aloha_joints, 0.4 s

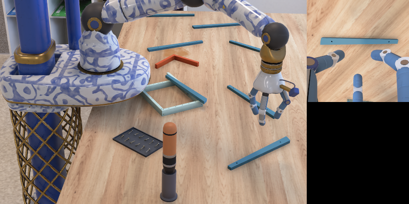R joints 2 67 -59 60 54 77 118, 598 -276 139, 0 0 -100, -98 -19 0, 54, tips 0 -35 147, 30 17 147, -30 17 147. Torso joints 526. Base. Camera 368 -1606 903, -7 87 -48, 100 8 0
[0.042, 1.170, -1.022, 1.042, 0.934, 1.352, 2.052, 0.38, 0.000, -0.035, 0.147, 0.030, 0.017, 0.147, -0.030, 0.017, 0.147, 0.526, 0.000, 0.000, 0.000]

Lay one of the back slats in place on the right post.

[0.064, 1.222, -0.989, 1.027, 0.955, 1.310, 2.058, 0.38, 0.000, -0.035, 0.147, 0.031, 0.018, 0.146, -0.031, 0.018, 0.146, 0.526, 0.000, 0.000, 0.000]
